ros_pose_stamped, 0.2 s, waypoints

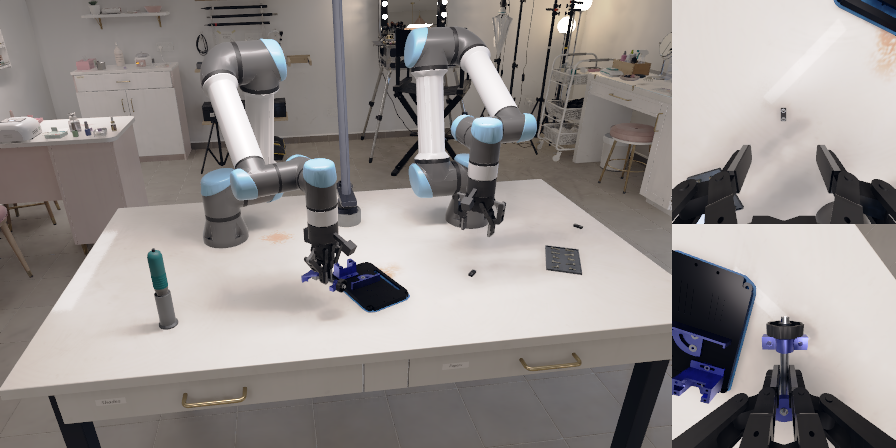R 508 -123 102, 2 1 -100, 69 -73 0, 9. L 413 309 152, 0 0 -100, -70 -71 0, 70. Camera 1625 -211 785, -89 9 -44, 12 99 -3
right_pose: {position: {x: 0.5080, y: -0.1231, z: 0.1018}, orientation: {x: -0.930, y: -0.368, z: -0.010, w: 0.004}}
right_gripper: {position: 0.0089}
left_pose: {position: {x: 0.4126, y: 0.3087, z: 0.1523}, orientation: {x: -0.925, y: 0.380, z: -0.002, w: 0.001}}
left_gripper: {position: 0.0700}

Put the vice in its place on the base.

right_pose: {position: {x: 0.5035, y: -0.0717, z: 0.0995}, orientation: {x: -0.949, y: -0.316, z: -0.008, w: 0.004}}
right_gripper: {position: 0.0000}
left_pose: {position: {x: 0.4126, y: 0.3087, z: 0.1523}, orientation: {x: -0.925, y: 0.380, z: -0.003, w: 0.000}}
